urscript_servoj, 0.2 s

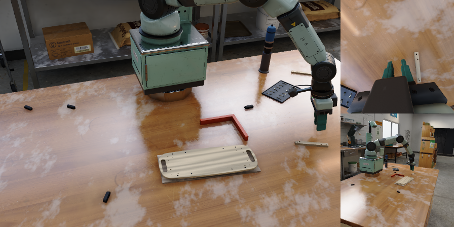R joints -35 67 16 76 -20 28 -9, 434 412 805, 8 18 -98, 91 -41 0, 24. Camera 1178 -361 1541, -77 24 -59, 30 95 0
servoj([-0.6077, 1.1660, 0.2727, 1.3327, -0.3493, 0.4907, -0.1613])
rq_move(191)

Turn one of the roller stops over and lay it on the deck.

servoj([-0.5095, 1.1292, 0.3004, 1.4984, -0.3708, 0.2205, -0.2034])
